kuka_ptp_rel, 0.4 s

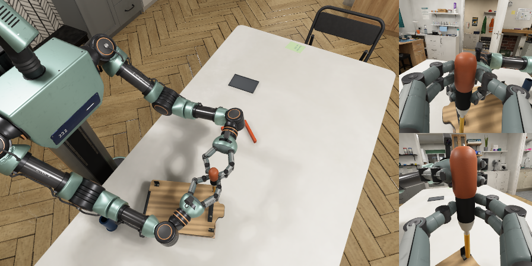R joints 36 -9 55 85 -74 1, 643 76 215, 18 98 5, 98 -18 0, 22, tips 0 -20 145, 12 20 146, -12 19 146. L joints 38 10 63 96 -86 12, 642 90 263, 15 -99 -2, -99 -15 0, 27, tips 0 22 144, 12 -22 146, -12 -23 146. Torso joints 671. Base. Camera 833 -250 1088, -32 46 -83, 86 51 -5

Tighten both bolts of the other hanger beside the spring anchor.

R: GRIP(7.4)
L: GRIP(12.2)
